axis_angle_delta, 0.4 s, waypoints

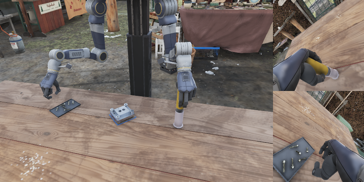R 470 -361 63, 0 0 -100, 99 -16 0, 16, tips 17 25 106, 17 68 107, 6 44 74, -10 40 66, -21 40 59. L 486 349 145, 1 1 -100, -96 -27 -1, 33, tips 15 -19 124, 23 -67 124, 6 -68 124, -10 -40 65, -21 -39 58. Base. Camera 1216 359 662, -81 -24 -54, -26 96 -4

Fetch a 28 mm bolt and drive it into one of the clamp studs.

right position: 0.0 0.0 0.0; rotation: -0.70 0.71 -0.08 0.1; gripper: 1.6; thumb: 0.0 0.0 0.0; index: 0.0 0.0 0.0; middle: 0.0 0.0 0.0; ring: 0.0 0.0 0.0; little: 0.0 0.0 0.0
left position: -0.1 -0.1 -0.5; rotation: -0.75 0.66 0.03 0.5; gripper: 1.4; thumb: 0.3 -3.2 -0.9; index: -0.1 1.4 -0.3; middle: 0.0 1.3 -0.4; ring: 0.0 0.0 -0.4; little: 0.1 0.0 -0.4
base: 0.0 0.0 0.0
